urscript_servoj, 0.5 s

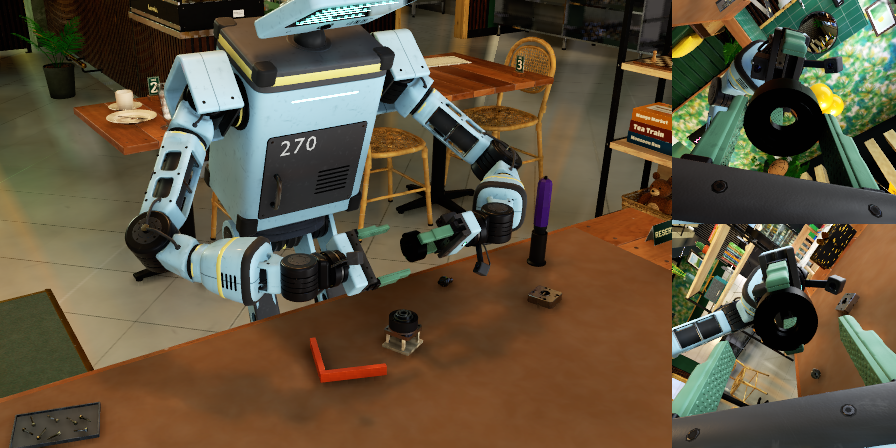R joints 59 39 -55 92 143 -49 -48, 479 -49 224, 0 100 0, 75 0 -66, 88. L joints 63 35 -62 91 146 -44 40, 482 9 223, 0 -100 0, 66 0 75, 59. Torso joints 465. Camera 1559 -826 870, -78 47 -40, 52 86 -1
servoj([1.0270, 0.6727, -0.9548, 1.5999, 2.4940, -0.8590, -0.8438]) # right
rq_move(51) # right
servoj([1.1057, 0.6158, -1.0750, 1.5810, 2.5429, -0.7601, 0.6913]) # left
rq_move(117) # left
set_torso([0.465])

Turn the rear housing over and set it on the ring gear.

servoj([1.0249, 0.6394, -0.9608, 1.6000, 2.4750, -0.8255, -0.8371]) # right
rq_move(140) # left
